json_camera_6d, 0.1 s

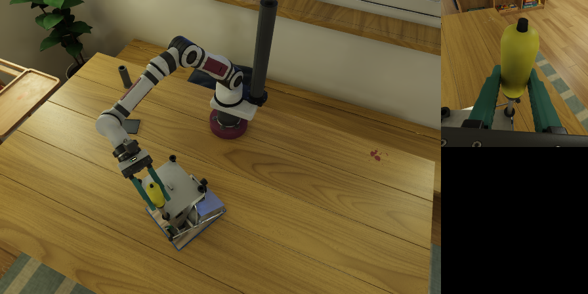R -160 143 775, 54 84 1, -80 51 -32, 33. Camera 1054, -1 -56 -83
{"arm": {"position": [-0.160, 0.143, 0.775], "rotation": [0.275, -0.169, -0.946, -0.798, 0.510, -0.323], "gripper": 0.033}}

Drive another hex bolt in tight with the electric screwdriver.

{"arm": {"position": [-0.160, 0.145, 0.777], "rotation": [0.277, -0.172, -0.945, -0.798, 0.507, -0.326], "gripper": 0.000}}
